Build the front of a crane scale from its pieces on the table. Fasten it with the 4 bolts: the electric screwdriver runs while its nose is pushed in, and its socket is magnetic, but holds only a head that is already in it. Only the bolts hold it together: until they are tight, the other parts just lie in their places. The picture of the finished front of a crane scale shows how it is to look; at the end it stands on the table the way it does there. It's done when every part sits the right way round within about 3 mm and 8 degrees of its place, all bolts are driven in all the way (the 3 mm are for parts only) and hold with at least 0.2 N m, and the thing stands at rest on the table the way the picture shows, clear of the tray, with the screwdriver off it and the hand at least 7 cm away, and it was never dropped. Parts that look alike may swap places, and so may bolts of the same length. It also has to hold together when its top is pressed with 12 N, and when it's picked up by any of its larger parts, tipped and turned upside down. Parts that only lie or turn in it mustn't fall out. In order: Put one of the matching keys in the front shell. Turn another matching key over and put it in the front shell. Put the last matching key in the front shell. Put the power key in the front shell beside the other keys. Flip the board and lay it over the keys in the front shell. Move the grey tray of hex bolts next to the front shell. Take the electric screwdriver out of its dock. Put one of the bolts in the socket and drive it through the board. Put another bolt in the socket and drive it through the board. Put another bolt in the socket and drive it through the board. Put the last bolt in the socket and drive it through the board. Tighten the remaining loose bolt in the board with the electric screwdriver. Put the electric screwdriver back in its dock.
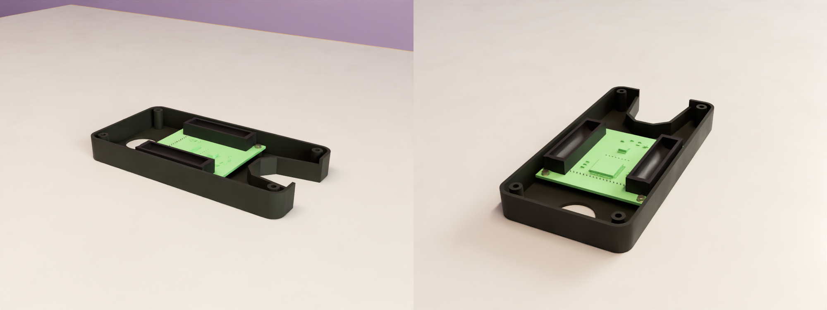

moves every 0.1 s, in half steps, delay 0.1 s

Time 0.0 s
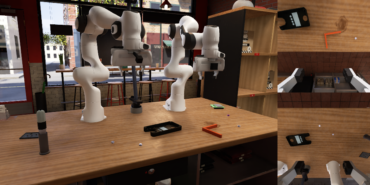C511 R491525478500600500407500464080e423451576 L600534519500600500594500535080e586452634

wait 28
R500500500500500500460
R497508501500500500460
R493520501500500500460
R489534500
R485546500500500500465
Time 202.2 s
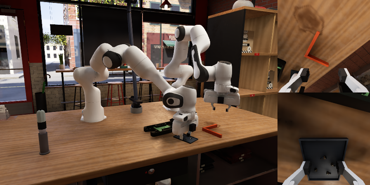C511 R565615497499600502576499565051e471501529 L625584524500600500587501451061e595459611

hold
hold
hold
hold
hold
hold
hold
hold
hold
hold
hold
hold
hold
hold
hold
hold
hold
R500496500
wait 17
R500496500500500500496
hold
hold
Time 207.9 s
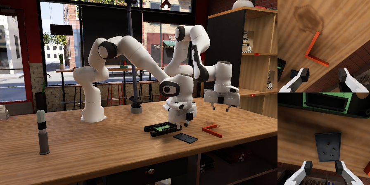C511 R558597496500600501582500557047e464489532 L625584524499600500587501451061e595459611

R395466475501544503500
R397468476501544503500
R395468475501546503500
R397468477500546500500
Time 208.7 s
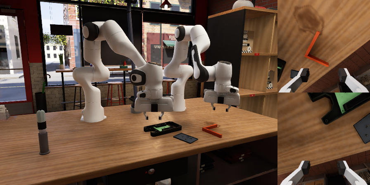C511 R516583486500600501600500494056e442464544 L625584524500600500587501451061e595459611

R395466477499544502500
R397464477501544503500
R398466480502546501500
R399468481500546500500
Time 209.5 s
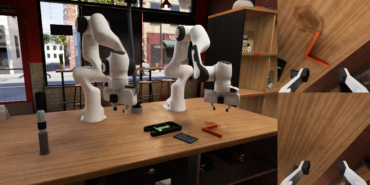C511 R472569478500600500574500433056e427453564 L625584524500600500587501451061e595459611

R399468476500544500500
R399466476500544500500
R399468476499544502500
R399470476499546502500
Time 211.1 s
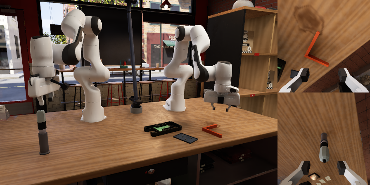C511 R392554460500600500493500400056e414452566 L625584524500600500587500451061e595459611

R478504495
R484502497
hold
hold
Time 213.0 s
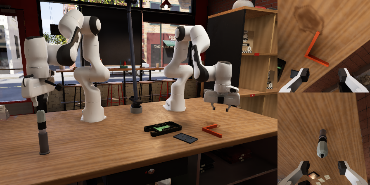C511 R387555459500600499493499400059e413453564 L625584524500600500587501451061e595459611

R491530505503492499500
R491538505500494500500
R494546504
R497546501500498500500
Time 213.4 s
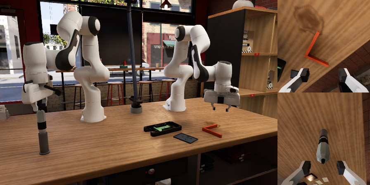C511 R385562460500600500498500400054e412454561 L625584524500600500587500451061e595459611

R498540499
R498528499
R499524502
R500516500
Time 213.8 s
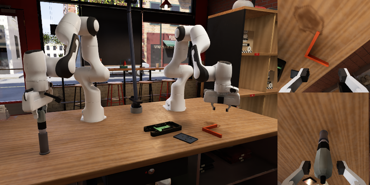C511 R385570460500600500499500400054e411455556 L624584524500600500587500451061e595459611

R500512500
R501506498
hold
hold
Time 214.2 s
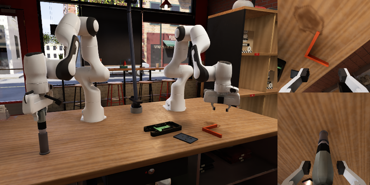C511 R385572460500600500499500400054e411456555 L625584524500600500587501451061e595459611

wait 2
R500500500500500500460
R500500500500500500460
R500500500500500500460
R500500500500500500464
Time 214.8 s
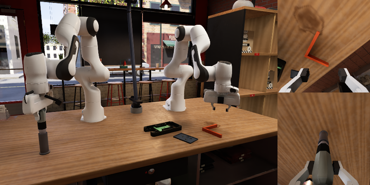C511 R385572460500600500499500400034e411456555 L625584524500600500587501451061e595459611

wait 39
R500494500 L494502498500498500460
R502482501 L486506492500490500460
R502464501 L475512483500484500460
R503446499 L465516474498476499460
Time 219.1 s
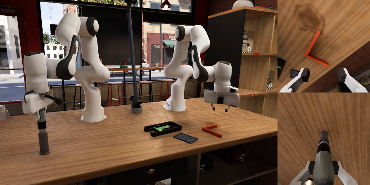C511 R385571460500600500499500400034e411455555 L623584523500600500589501454051e594460610

R501428498 L453520462498468499473
R500406500 L437526454500458500500
R500392500 L428530445500452500500
R500390500 L422532443498450499500
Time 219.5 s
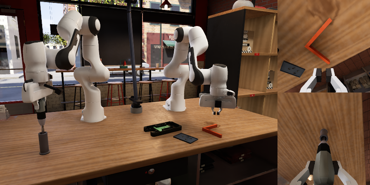C511 R385557460500600500499500400034e412453564 L614588516500600500597500476009e592463604

R513400499500504500500 L422532443498448499500
R539414499500512500500 L420530442496448498500
R569440501500522500500 L421530445496450498500
R590470504500528500500 L420532444498450499500
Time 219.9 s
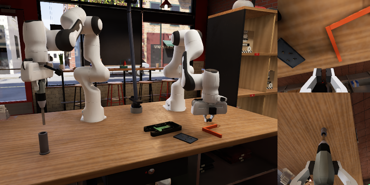C511 R389536460500600500495500400034e414451573 L597595504501600499599499515009e585470594

R602494505500532500500 L423532445498450499500
R605500504500532500500 L431530449497452501500
R606500502500532500500 L439524454496460500500
R606500502500532500500 L453518462496468498500
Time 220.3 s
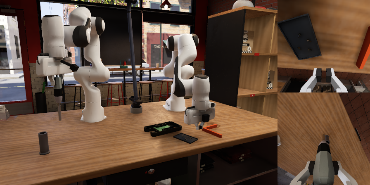C511 R409533461499600500472499404034e417451577 L581602492501600499587499550009e576479585

R607504504501532498500 L463514473498476499500
R605504504501532498500 L476510481497484501500
R604504505500534500500 L482508486497488501500
R604504505500534500500 L485506489500492500500
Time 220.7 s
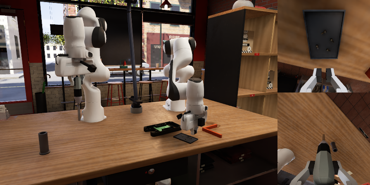C511 R431534462499600500449500414034e420451577 L573605486502600498575500566009e571484582

R604502505498532499500 L490504493500494500500
R602502505498532499500
R604500505498532499500 L501500498
R604500505500532500500
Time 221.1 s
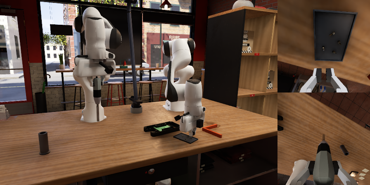C511 R453535463499600499429499430034e423451575 L571606485502600498572500570009e569486581

R602500505501530498500
R592500504500528500500
R576500504500524500500
R560500502498518499500
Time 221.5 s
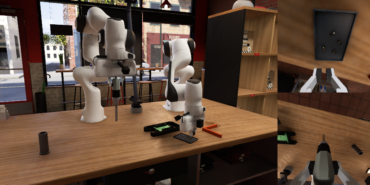C511 R474535464498600499414498448033e426452569 L571606484502600498572500569009e570486581

R542500498499514497500
R531500498501510498500
R519500497500506500500
R509500499
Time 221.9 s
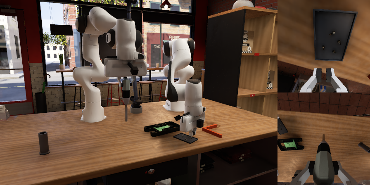C511 R485536464499600499409499459033e428453565 L571606484502600498572500569009e570486581

hold
hold
hold
hold
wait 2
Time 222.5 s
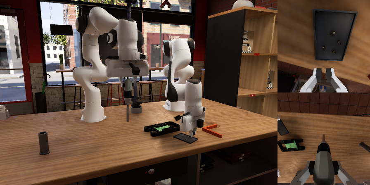C511 R486536464498600499409498460033e428453565 L571606484502600498572500569009e570486581

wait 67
L499502502
L496504505
L492508509500498500500
L486514512500494500500
L485518515500494500500
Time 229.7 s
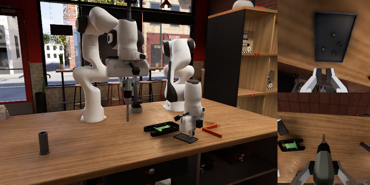C511 R486536464498600499409498459033e428453565 L570607485502600498572500570009e569486581

L487522516500496500500
L488520512500496500500
L492520508
L497516503500498500500
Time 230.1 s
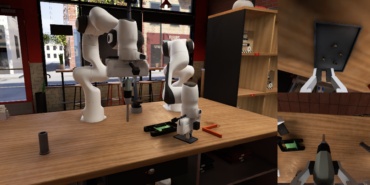C511 R486536464498600499409498459033e428453565 L567611488502600498569500573009e567487581

L500512500
L500508500
L500508500
L500506500
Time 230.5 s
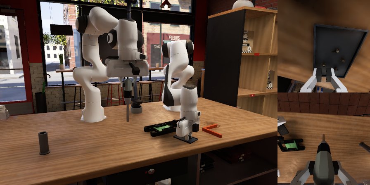C511 R486536464498600499409498459033e428453565 L567614489502600498568500573009e567489580

L500506500
hold
hold
L500500500
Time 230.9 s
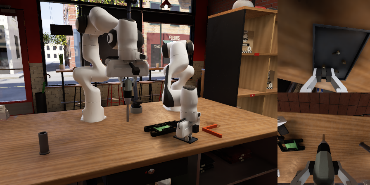C511 R486536464498600499409498459033e428453565 L567615489502600498568500573009e567489579

hold
hold
hold
L500500500500500500497
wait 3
L500500500500500500497
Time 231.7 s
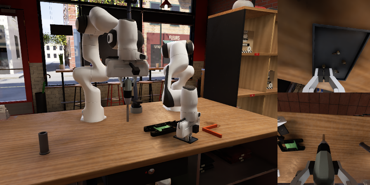C511 R486536464498600499409498459033e428453565 L567615489502600498568500573003e567489579

hold
hold
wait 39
R504496502 L500496500
R515496506 L500484500
